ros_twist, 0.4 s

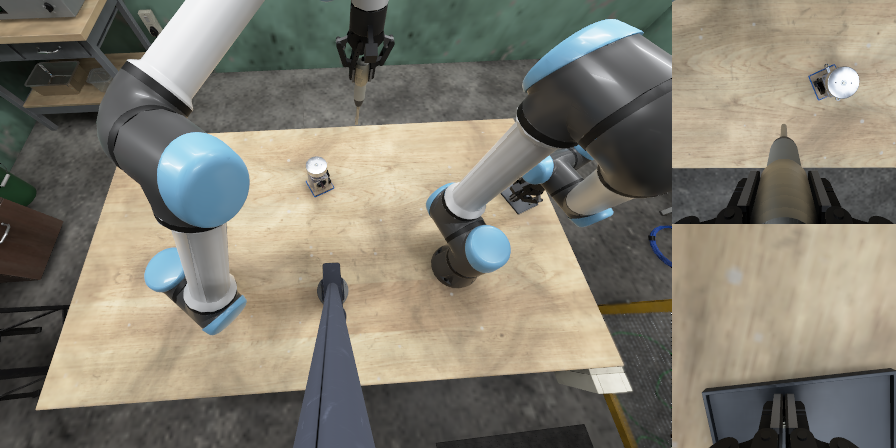R 301 -708 29, -1 1 -100, 97 26 0, 2. L 490 -108 411, 1 0 -100, 0 100 0, 37. Camera -103 -4 839, 38 -2 -92, -6 -100 0

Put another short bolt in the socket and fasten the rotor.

right_twist: {linear: {x: 0.043, y: 0.032, z: 0.050}, angular: {x: -0.09, y: -0.10, z: 0.08}}
right_gripper: {position: 0.000}
left_twist: {linear: {x: 0.000, y: 0.000, z: 0.000}, angular: {x: 0.00, y: 0.00, z: 0.00}}
left_gripper: {position: 0.028}
